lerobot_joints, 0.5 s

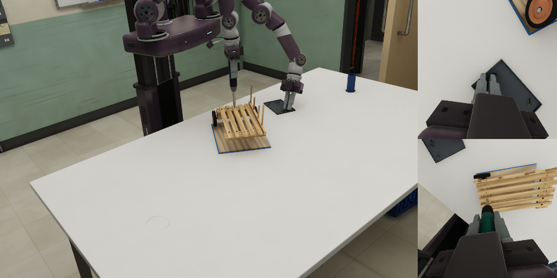R joints -31 49 -10 134 5 7 -18, 333 -19 243, 1 1 -100, 70 -71 -1, 31. L joints 20 77 52 21 41 47 -139, 465 222 20, 3 -50 -87, -100 -7 0, 9. Torso joints 861. Base. Camera 1249 -1344 794, -56 69 -47, 80 60 -8
{"right_j1.pos": -31.3, "right_j2.pos": 48.8, "right_j3.pos": -10.0, "right_j4.pos": 133.8, "right_j5.pos": 4.9, "right_j6.pos": 6.6, "right_j7.pos": -17.6, "right_grip.pos": 33, "left_j1.pos": 19.9, "left_j2.pos": 77.2, "left_j3.pos": 51.7, "left_j4.pos": 21.4, "left_j5.pos": 41.1, "left_j6.pos": 47.1, "left_j7.pos": -139.1, "left_grip.pos": 10, "t1.pos": 861.5, "forward.pos": 0.0, "left.pos": 0.0, "turn_left.pos": 0.0}

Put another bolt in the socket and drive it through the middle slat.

{"right_j1.pos": -31.3, "right_j2.pos": 49.8, "right_j3.pos": -9.5, "right_j4.pos": 133.2, "right_j5.pos": 6.0, "right_j6.pos": 5.6, "right_j7.pos": -18.8, "right_grip.pos": 22, "left_j1.pos": 19.9, "left_j2.pos": 77.4, "left_j3.pos": 51.5, "left_j4.pos": 21.3, "left_j5.pos": 41.0, "left_j6.pos": 47.2, "left_j7.pos": -139.1, "left_grip.pos": 10, "t1.pos": 861.5, "forward.pos": -0.1, "left.pos": -0.2, "turn_left.pos": 0.0}
